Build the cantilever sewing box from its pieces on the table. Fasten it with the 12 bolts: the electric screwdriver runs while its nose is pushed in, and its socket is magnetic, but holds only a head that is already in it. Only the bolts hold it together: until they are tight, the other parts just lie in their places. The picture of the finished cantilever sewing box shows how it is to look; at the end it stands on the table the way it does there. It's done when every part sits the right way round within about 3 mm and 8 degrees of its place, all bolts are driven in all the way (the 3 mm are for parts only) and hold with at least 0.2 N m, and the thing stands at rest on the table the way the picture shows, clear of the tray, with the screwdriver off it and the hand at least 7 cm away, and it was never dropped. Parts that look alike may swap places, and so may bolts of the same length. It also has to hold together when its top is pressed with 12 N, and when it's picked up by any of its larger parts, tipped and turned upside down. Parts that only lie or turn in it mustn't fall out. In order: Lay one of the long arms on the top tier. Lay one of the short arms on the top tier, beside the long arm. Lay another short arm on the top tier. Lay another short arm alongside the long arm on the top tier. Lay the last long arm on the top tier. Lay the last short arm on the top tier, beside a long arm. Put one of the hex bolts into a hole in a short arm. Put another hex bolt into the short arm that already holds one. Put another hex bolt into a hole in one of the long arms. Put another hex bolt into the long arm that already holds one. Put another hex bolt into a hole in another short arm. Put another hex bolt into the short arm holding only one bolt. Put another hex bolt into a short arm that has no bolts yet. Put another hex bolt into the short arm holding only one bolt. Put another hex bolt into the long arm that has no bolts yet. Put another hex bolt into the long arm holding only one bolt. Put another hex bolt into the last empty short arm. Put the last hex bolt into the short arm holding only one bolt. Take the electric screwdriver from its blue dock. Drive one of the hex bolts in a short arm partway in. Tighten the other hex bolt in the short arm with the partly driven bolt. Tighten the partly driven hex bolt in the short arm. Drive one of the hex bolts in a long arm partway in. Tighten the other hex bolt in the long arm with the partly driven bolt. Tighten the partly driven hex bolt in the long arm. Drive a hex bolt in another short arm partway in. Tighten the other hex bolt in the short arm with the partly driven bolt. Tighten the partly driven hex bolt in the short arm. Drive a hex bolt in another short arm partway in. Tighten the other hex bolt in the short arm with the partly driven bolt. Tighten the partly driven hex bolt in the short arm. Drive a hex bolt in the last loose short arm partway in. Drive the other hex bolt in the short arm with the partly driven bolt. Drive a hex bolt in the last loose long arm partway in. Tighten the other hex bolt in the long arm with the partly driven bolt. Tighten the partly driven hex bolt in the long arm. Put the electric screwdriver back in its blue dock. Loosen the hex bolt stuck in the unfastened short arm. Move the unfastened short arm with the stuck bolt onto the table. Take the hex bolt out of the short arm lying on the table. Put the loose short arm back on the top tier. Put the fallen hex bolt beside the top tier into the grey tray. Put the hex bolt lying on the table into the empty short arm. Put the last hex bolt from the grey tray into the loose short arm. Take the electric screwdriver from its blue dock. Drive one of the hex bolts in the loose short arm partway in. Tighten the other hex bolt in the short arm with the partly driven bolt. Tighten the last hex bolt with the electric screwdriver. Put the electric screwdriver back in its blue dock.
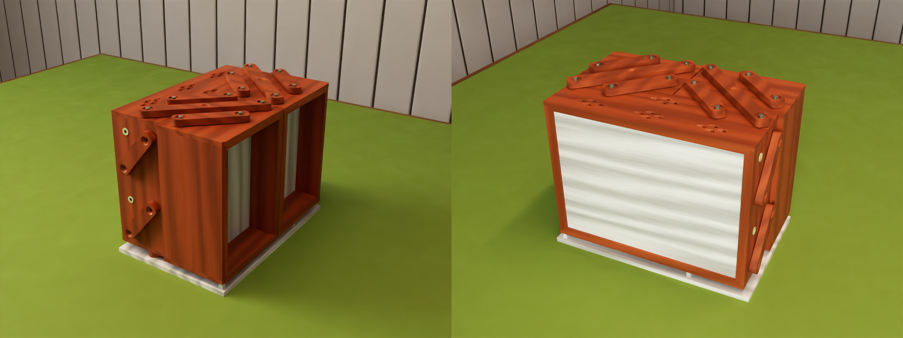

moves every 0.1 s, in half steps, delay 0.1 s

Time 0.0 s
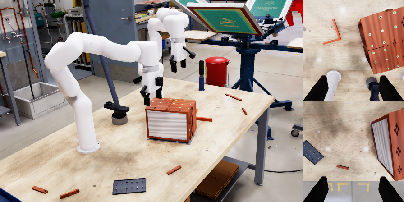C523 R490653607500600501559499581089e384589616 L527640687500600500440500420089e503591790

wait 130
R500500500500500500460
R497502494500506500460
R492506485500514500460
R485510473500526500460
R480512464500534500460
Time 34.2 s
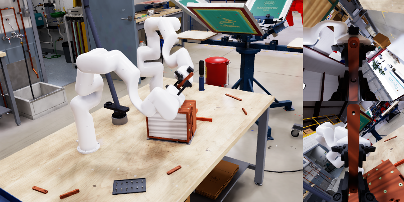C523 R521648629520500598569571486016e427597612 L529641634480499402569571486017e499587772

hold
hold
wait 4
Le475498486
hold
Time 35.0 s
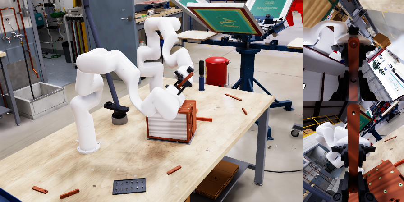C523 R521648629520500598569570486016e427597612 L529641634480499402569571486016e499587772

hold
hold
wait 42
R500502500500500500515
R500500500500500500514
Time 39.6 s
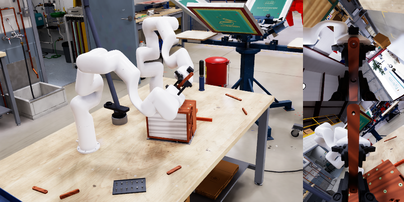C523 R521648629520500598569571486016e427597612 L529641634480499402569571486016e495587770

hold
R500500500
hold
hold
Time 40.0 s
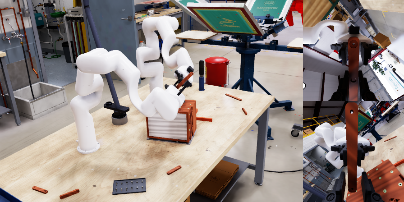C523 R521648629520500598569571486030e427597612 L529640634480499402569571485016e495587770

hold
R500500496
R497500488
R496500476
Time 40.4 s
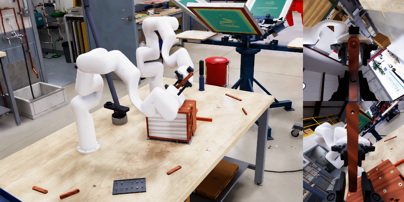C523 R521648629520500598569570486030e427597611 L529640634480499402569571486016e495587770

R493500469
R490506457490500503500 L502500504
R487516445478500504500 L503500512
R487522449468500505500 L506502520502500498500
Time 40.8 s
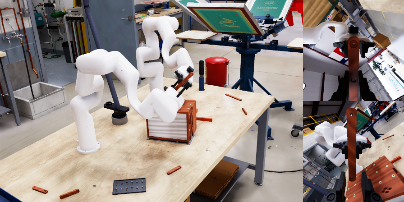C523 R519649621520505598569571482030e428598610 L529640634480499402569571486016e495587770

R489528465463498508500 L504504522506502497500
R492526479461498508500 L502510522518504496500
R492528481461498508500 L500516520528504495500
R490530483461500508500 L500516518535504493500
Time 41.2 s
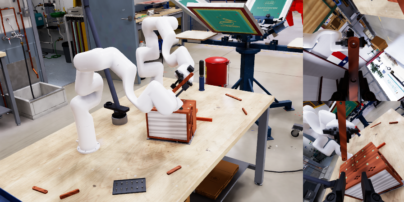C523 R517655614519530594565567465030e426596611 L529642639479507403570570490016e495587774

R492532481461500508500 L500520516539504490500
R490536483461498508500 L501520514539504490500
R488544479459498508500 L499522514539504490500
R488548475458498506500 L501520512537502490500
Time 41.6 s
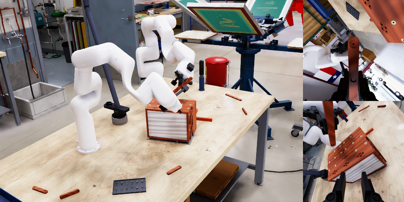C523 R515662610516555582562559449030e422594615 L529646642477534409574567506016e493588778

R487554471459498508500 L499520512539502488500
R485560469461498508500 L499524512539504490500
R483562467458498506500 L499520512539504490500
R481568466460498506500 L497522512539504490500
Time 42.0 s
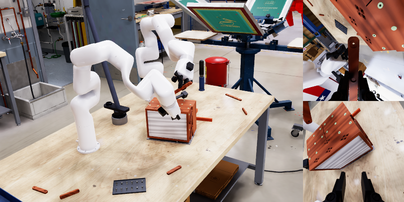C523 R512673604512576564561545435030e420592618 L529650645479559422579557521016e491587778

R480572464460498506500 L497522512539506488500
R478576460459498508500 L501522512539506488500
R478580460458498506500 L499524512539504488500
R480582460460498506500 L499520512537504488500
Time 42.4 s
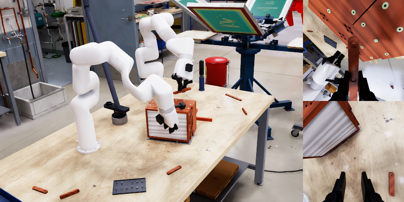C523 R508688596507591540560529425030e418591621 L529655647481579442584544532016e490587773

R478586458460498506500 L499522512539504488500
R476588454458498506500 L503524514539504488500
R474588454460498506500 L501524512539504486500
R478570462466498503500 L501524512539504486500
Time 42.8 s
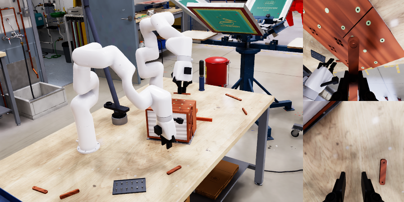C523 R503705587502599515561510421030e420591621 L529659650488593465588527540016e491586767

R483554473474498502500 L497528512539504486500
R493530487 L499534512537504488500
R495514494494500501500 L499536510533504489500
L499536508525504492500
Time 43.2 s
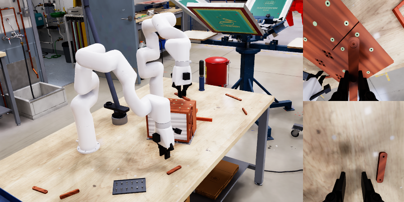C523 R501714582501600500562500421030e423593621 L529665652496599491590508542016e494587758

L498532504514502495500
L500524502
hold
hold
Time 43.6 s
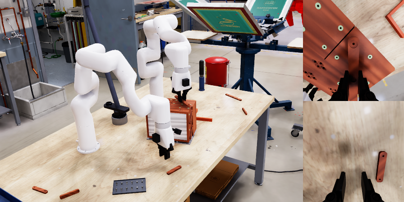C523 R500714582501600499562499421030e423593621 L529671653499600500591501541016e497588752

hold
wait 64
R503500490 L500506502500500500507
R505502467 L500514504
R508506439 L500518504
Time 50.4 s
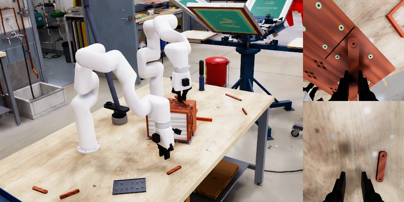C523 R501714581501600499562499421030e424593621 L529671653499600500591501541016e497587752

R512514416500498502500 L500516502
R512526414 L500512500
R508538435 L500510500
R506542461 L500506500
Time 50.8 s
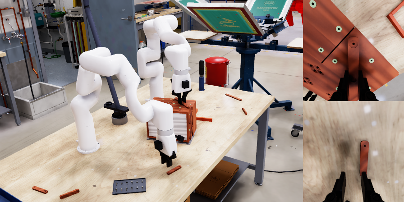C523 R503717567500600500562500422030e430597616 L529675653499600500591501541017e497588752

R505536485
R502520498500500498470
R500510500
hold
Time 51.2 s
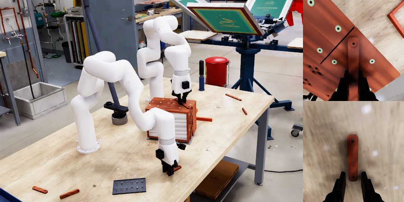C523 R504724562500600500563500422030e435601612 L529675653499600499591501541017e497588752

hold
hold
hold
hold
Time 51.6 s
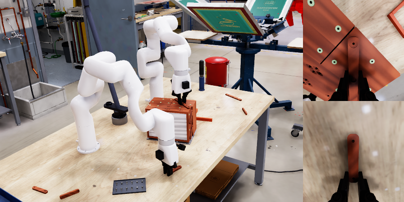C523 R503724562501600500562500422016e435601612 L529675653499600499591501541017e497588752

hold
R500490500
R500474500
R500462500
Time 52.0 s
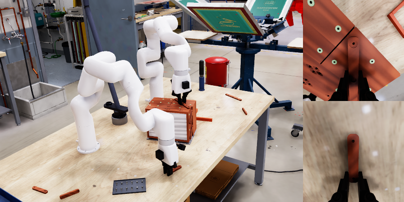C523 R503724562500600500562500422016e435601612 L529675653499600499591501541017e497588752

R500466500
R500474500
hold
hold
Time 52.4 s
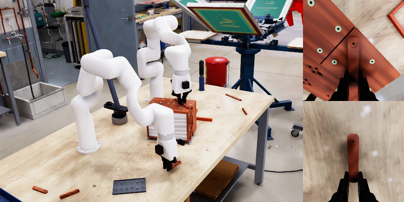C523 R503717562501600500562499422016e432598613 L529675653499600499591501541017e497588752

hold
hold
Re488498483
hold
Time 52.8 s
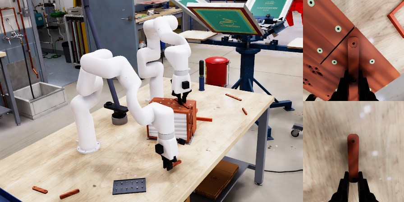C523 R503717562501600500562500422016e431598613 L529675653499600500591501541017e497588752

hold
hold
hold
hold
